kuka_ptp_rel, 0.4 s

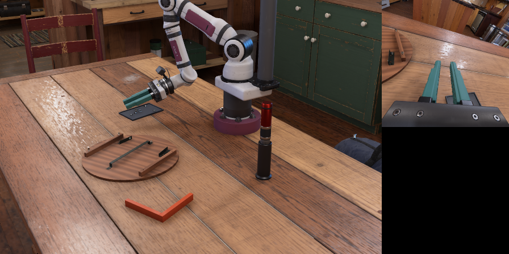R joints 60 56 143 100 103 -60, 330 -218 845, 94 -17 -30, -11 -97 22, 19. Camera 964 1347 1509, -45 -79 -41, -86 50 -2

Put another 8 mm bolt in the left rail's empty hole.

PTP_REL {A1 6.12, A2 4.95, A3 1.03, A4 10.23, A5 8.54, A6 5.41}
